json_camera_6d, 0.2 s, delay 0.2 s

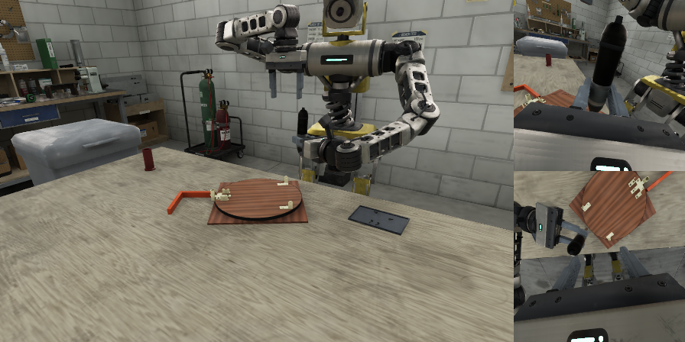R 88 -232 920, 4 93 37, -87 -15 46, 73. L 136 -99 940, -45 -31 84, 89 -17 42, 30. Base. Camera 481, -4 -93 -37
{"right": {"position": [0.088, -0.232, 0.920], "rotation": [-0.485, 0.341, -0.805, -0.873, -0.146, 0.465], "gripper": 0.073}, "left": {"position": [0.136, -0.099, 0.940], "rotation": [-0.011, -0.935, -0.354, 0.894, -0.167, 0.415], "gripper": 0.030}, "base": [0.000, 0.000, 0.000]}

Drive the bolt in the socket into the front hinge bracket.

{"right": {"position": [0.132, -0.226, 0.900], "rotation": [-0.487, 0.339, -0.805, -0.872, -0.144, 0.467], "gripper": 0.072}, "left": {"position": [0.136, -0.100, 0.939], "rotation": [-0.011, -0.935, -0.355, 0.894, -0.168, 0.415], "gripper": 0.021}, "base": [0.000, 0.000, 0.000]}
